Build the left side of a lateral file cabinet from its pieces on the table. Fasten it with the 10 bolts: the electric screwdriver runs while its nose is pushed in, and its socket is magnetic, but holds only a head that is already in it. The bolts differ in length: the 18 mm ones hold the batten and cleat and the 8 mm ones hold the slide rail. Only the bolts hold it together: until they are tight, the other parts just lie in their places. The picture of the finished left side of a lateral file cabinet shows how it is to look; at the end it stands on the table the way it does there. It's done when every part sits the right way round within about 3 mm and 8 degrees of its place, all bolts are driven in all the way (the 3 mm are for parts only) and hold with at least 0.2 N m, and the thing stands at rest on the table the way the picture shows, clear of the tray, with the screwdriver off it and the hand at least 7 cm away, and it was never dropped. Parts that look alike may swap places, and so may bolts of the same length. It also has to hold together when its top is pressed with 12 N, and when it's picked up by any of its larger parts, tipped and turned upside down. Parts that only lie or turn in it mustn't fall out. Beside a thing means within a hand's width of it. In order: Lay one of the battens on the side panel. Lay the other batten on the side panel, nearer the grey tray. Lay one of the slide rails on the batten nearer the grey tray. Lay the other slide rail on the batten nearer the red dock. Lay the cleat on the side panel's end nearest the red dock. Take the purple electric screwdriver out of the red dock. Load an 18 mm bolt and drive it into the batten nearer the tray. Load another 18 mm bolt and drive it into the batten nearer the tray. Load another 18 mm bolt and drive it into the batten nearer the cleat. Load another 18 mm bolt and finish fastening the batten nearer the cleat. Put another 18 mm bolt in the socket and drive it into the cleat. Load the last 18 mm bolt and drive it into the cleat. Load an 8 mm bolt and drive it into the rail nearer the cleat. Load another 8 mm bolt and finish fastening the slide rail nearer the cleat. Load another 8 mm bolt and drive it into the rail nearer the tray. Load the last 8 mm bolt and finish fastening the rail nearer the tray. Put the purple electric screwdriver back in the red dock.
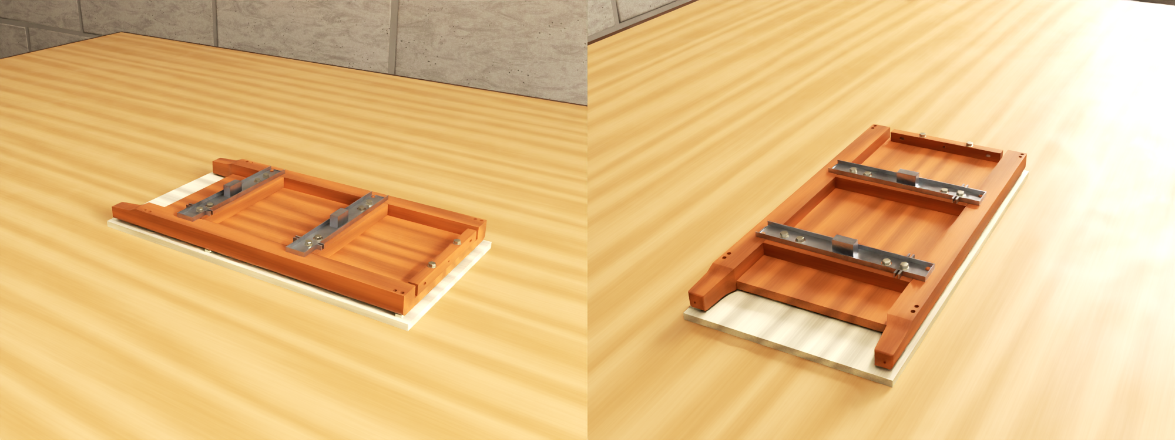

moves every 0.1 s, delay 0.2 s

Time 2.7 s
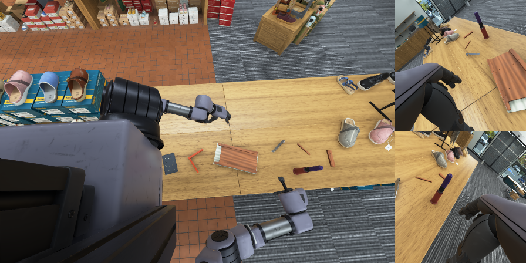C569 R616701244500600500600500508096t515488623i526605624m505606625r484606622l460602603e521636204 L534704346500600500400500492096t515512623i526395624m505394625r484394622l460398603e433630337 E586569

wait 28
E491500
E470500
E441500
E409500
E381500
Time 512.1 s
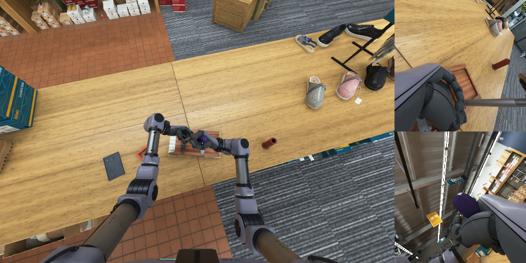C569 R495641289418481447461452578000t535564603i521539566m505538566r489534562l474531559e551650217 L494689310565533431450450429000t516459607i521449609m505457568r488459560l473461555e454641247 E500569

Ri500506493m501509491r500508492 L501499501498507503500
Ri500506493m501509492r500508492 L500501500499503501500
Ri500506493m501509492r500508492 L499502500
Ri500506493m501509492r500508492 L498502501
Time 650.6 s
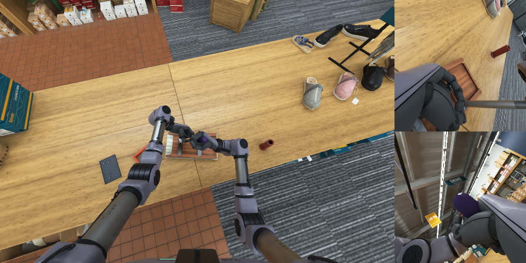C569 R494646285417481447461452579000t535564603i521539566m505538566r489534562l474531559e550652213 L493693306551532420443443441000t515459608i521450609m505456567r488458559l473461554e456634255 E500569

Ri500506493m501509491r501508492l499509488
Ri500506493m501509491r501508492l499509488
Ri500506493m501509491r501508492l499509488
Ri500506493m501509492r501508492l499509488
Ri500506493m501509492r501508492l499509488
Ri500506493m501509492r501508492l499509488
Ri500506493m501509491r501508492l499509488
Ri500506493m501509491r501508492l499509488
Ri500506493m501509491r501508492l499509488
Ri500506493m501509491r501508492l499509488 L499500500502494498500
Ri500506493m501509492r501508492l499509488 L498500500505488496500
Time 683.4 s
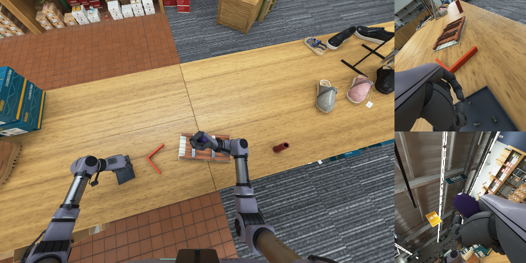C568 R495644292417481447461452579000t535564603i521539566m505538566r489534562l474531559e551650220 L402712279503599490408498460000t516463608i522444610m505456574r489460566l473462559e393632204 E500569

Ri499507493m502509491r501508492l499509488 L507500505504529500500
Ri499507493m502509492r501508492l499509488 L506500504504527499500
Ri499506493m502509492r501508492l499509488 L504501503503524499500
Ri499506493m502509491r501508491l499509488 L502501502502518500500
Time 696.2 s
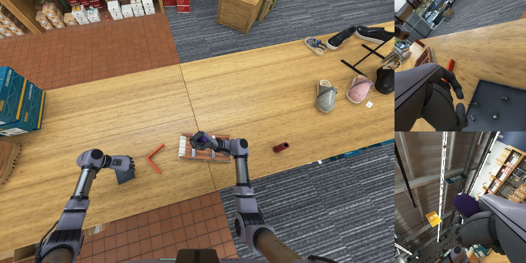C568 R495644292417481447461452579000t535564603i521539566m505538566r489534562l474531559e551650220 L406712281502599512401500515000t515464608i522442610m505456574r489460566l473462559e399636210 E500569

Ri499506493m502509492r501508492l499509488
Ri499506493m502509491r501508492l499509488
Ri499506493m502509491r501508492l499509488
Ri499506493m502509491r501508492l499509488
Ri499506493m502509491r501508492l499509488
Ri499506493m502509491r501508492l499509488
Ri499506493m502509491r501508492l499509488
Ri499506493m502509492r501508492l499509488
Ri499506493m502509492r501508492l499509488
Ri499506493m502509492r501508492l499509488
Ri499506493m502509491r501508492l499509488
Ri499506493m502509491r501508492l499509488
Ri499506493m502509491r501508492l499509489
Ri499506493m502509491r501508492l499509489
Ri499506493m502509491r501508492l499509489
Ri499506493m502509491r501508492l499509488
Ri499506493m502509491r501508492l499509488
Ri499506493m502509491r501508492l499509488
Ri499506493m502509491r501508491l499509488
Ri499506493m502509491r501508491l499509488
Ri499506493m502509491r501508491l499509488
Ri499506493m502509491r501508492l499509488
Ri499506493m502509491r501508492l499509488
Ri499506493m502509491r501508492l499509488
Ri499506493m502509491r501508492l499509488
Ri499506493m502509491r501508492l499509488
Ri499506493m502509491r501508492l499509488
Ri499506493m502509491r501508492l499509488
Ri499506493m502509491r501508491l499509488
Ri499506493m502509492r501508491l499509488
Ri499506493m502509492r501508491l499509488
Ri499506493m502509491r501508492l499509488
Ri499506493m502509491r501508492l499509488
Ri499506493m502509491r501508492l499509488 L501505499
Ri499506493m502509491r501508492l499509488 L502513497
Ri499506493m502509491r501508492l499509488 L502516496
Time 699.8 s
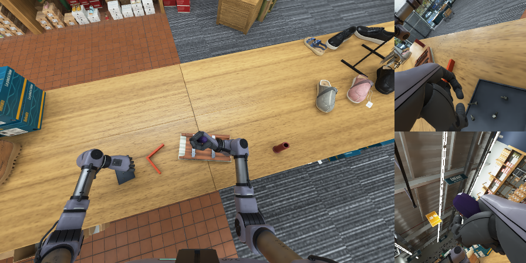C568 R495644292417481447461452579000t535564603i521539566m505538566r489534562l474531559e551650220 L405712281502599512401500515000t515464608i522442610m505456574r489460566l473462559e399636210 E500569

Ri499506493m502509491r501508491l499509488 L501513497
Ri499506493m502509491r501508491l499509488 L499509498
Ri499506493m502509491r501508491l499509488 L499505499
Ri499506493m502509491r501508492l499509488 L500502500
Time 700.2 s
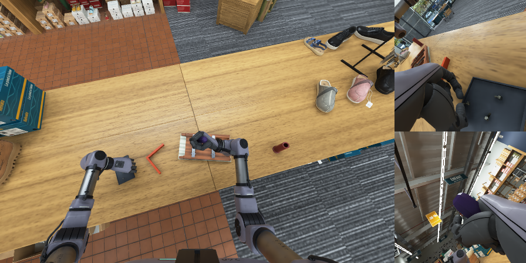C569 R490645289417481447461452579000t535564603i521539566m505538566r489534562l474531559e547651217 L402719276502599512401501515000t515464608i522442610m505456574r489460566l473462559e397639207 E500569

Ri499506493m502509491r501508492l499509488 Li500500501
Ri499506493m502509491r501508492l499509488
Ri499506493m502509491r501508492l499509488
Ri499506493m502509491r501508492l499509488
Ri499506493m502509491r501508492l499509488
Ri499506493m502509491r501508491l499509488
Ri499506493m502509491r501508491l499509488 Li500499502
Ri499506493m502509491r501508491l499509488
Ri499506493m502509491r501508492l499509488
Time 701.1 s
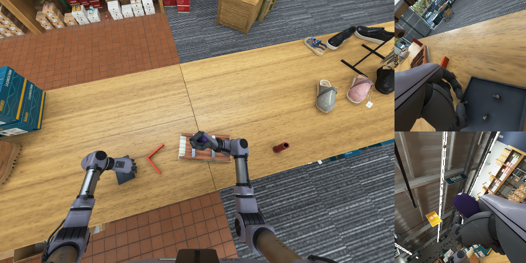C568 R495644292417481447461452579000t535564603i521539566m505538566r489534562l474531559e551650220 L406719280502599511401501515000t515465608i522443609m505456574r489460566l473462559e402638211 E500569

Ri499506493m502509491r501508492l499509488 L499502500
Ri499506493m502509491r501508492l499509488 Li500499502
Ri499506493m502509491r501508492l499509488 Lt500498500i500501501
Ri499506493m502509491r501508492l499509488 Lt500495500i500504501
Ri499506493m502509491r501508492l499509488
Ri499506493m502509491r501508491l499509488 Lt500496500i500504500
Ri499506493m502509492r501508491l499509488 Lt500496500i500504500
Ri499506493m502509492r501508491l499509488 Lt500501500i500501500
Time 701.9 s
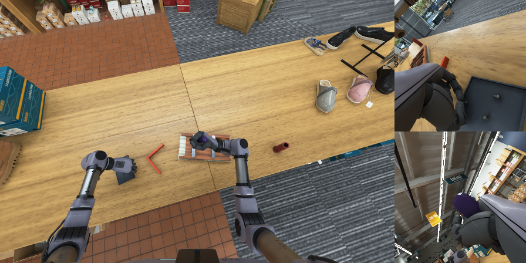C568 R495644292417481447461452579000t535564603i521539566m505538566r489534562l474531559e551650220 L406719280503599511401501515000t515460608i521447609m505456574r489460566l473462559e402638211 E500569

Ri499506493m502509491r501508492l499509488 Lt501498498i500502499m500500499r500500499l500500499
Ri499506493m502509491r501508492l499509487 L499501500t501495496i500504497m500500497r500500497l500500497
Ri499506493m502509491r501508492l499509487 L500500500t501494496i499504497
Ri499506493m502509491r501508492l499509488 L500498500t501494497i500505498m500500497r500500497
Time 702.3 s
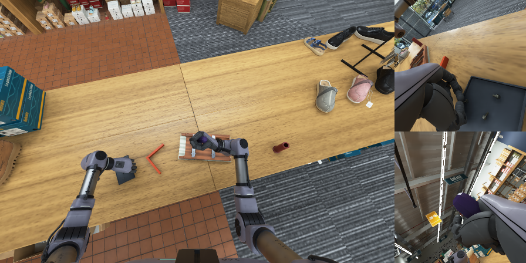C568 R495644292417481447461452579000t535564603i521539566m505538566r489534562l474531559e551650220 L406719280502599511401501515000t515460608i521448608m505456574r489460565l473462559e402638211 E500569

Ri499506493m502509491r501508492l499509488 L500496501m500500497r500500497l500500498
Ri499506493m502509491r501508492l499509488 L500493501m500500497l500500498
Ri499506493m502509492r501508492l499509488 L500491500t501495498i500505498m500500497r500500497l500500498
Ri499506493m502509492r501508492l499509488 L500494499m500500497r500499497l500499498
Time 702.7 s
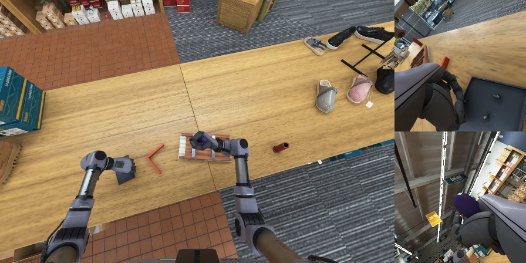C569 R490645289417481447461452579000t535564603i521539566m505538566r489534562l474531559e547651217 L401718276502599512401501515000t515459607i521450608m505456570r489460561l473462556e397639208 E500569

Ri499506493m502509492r501508492l499509488 Lm500500497l500499498
Ri499506493m502509491r501508492l499509488 Lt502494497m500500497r500499498l500499498
Ri499506493m502509491r501508492l499509488 Li500505497m500500497r500499498l500499498
Ri499506493m502509491r501508492l499509488 Lm500499498
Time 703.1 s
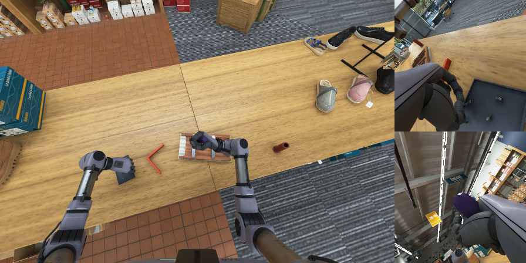C569 R491645289417481447461452579000t535564603i521539566m505538566r489534562l474531559e547651217 L402716276502599512401500515000t515459608i521450609m505456566r488459558l473461553e396638206 E500569

Ri499506493m502509491r501508492l499509488 Lm500499498r500499499l500499499
Ri499506493m502509491r501508492l499509488 Lr500499499l500499499
Ri499506493m502509491r501508492l499509488
Ri499506493m502509491r501508492l499509488
Ri499506493m502509492r501508492l499509488
Ri499506493m502509492r501508492l499509488
Ri499506493m502509492r501508492l499509488
Ri499506493m502509491r501508492l499509488
Ri499506493m502509491r501508492l499509488
Ri499506493m502509491r501508492l499509488
Ri499506493m502509491r501508492l499509488
Ri499506493m502509491r501508492l499509488
Ri499506493m502509491r501508492l499509488
Ri499506493m502509492r501508492l499509488
Ri499506493m502509492r501508492l499509488
Ri499506493m502509492r501508492l499509488
Ri499506493m502509491r501508492l499509488
Ri499506493m502509491r501508492l499509488
Ri499506493m502509491r501508492l499509488
Ri499506493m502509491r501508492l499509488
Ri499506493m502509491r501508492l499509488
Ri499506493m502509491r501508492l499509488
Ri499506493m502509491r501508492l499509488
Ri499506493m502509492r501508492l499509488
Ri499506493m502509492r501508492l499509488
Ri499506493m502509492r501508492l499509488
Ri499506493m502509491r501508492l499509488
Ri499506493m502509491r501508492l499509488
Ri499506493m502509491r501508492l499509488
Ri499506493m502509491r501508492l499509488
Ri499506493m502509491r501508492l499509488 L500499500500502500500t502495498i500504498m500500501r500500501
Ri499506493m502509491r501508492l499509488 L500497500499508501500t501500499i500499499m500501505r500501504l500501503
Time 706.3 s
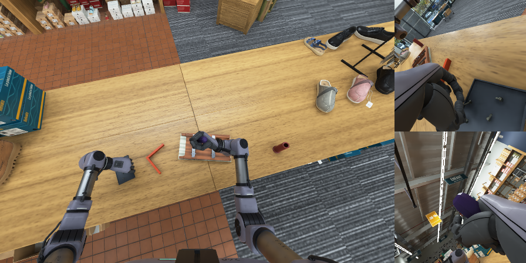C568 R495644292417481447461452579000t535564603i521539566m505538566r489534562l474531559e551650220 L406716280502599512401501515000t515459607i521450609m505455562r488457556l472460551e400637210 E500569

Ri499506493m502509491r501508492l499509488 L500497499498515501500t501506501i501493501m500499507r500500507l501503506
Ri499506493m502509492r501508492l499509488 L500500499497521501500t500509501i501490501m500501509r500502509l500501505
Ri499506493m502509492r501508492l499509489 L500502499496525501500m500501507l500501505
Ri499506493m502509492r501508492l499509489 L500503499496527502500t500504500l500500504
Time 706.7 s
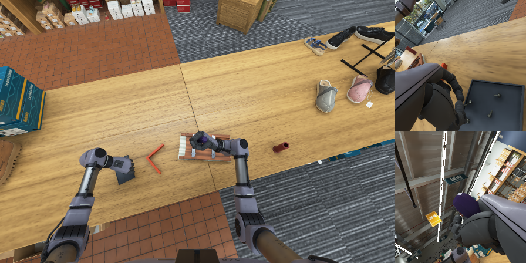C568 R495644292417481447461452579000t535564603i521539566m505538566r489534562l474531559e551650220 L406715279503599510405500530000t516461608i522446609m505455568r488458561l473462555e402638212 E500569

Ri499506493m502509491r501508492l499509488 L501505499496526503500i500499500m500500502l500501503
Ri499506493m502509491r501508491l499509488 L501506498496525504500
Ri499506493m502509491r501508491l499509488 L502507499497521503500
Ri499506493m502509491r501508491l499509488 L501507499498515502500
